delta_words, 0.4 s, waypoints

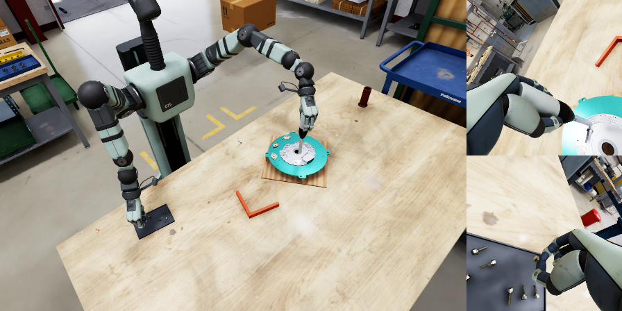R -407 942 574, 8 100 3, 0 3 -100, 0, tips 15 34 90, 16 44 92, 5 37 53, -9 36 47. L 223 739 849, -5 100 -4, -22 3 97, 27, tips 12 -19 104, 20 -59 105, 5 -58 105, -8 -36 47. Base. Camera 983, -5 72 69, 100 7 0

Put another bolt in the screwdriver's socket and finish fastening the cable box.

R right 60 up 40 away 20 tipaway 5 ccw 4 tipright 13t502510495i501489492m500500501r500500501 L left 30 up 30 near 10 ccw 1 close 16t504470489i498516495m499514494r500500500 B500500500
